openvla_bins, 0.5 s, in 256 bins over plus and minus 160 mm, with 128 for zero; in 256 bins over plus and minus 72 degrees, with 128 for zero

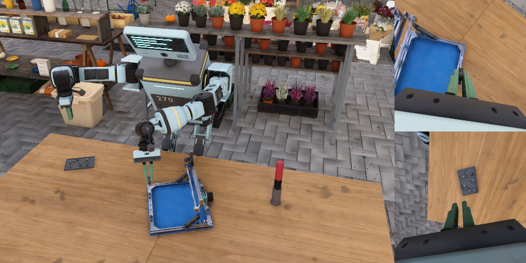R -624 -75 1902, 2 84 54, 15 53 -83, 11. L -202 198 1621, 9 100 3, -99 9 -12, 10. Base. Camera 1190, -2 -85 -53

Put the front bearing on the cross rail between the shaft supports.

128 128 128 128 128 128 26 128 128 128 128 128 128 0 131 116 128
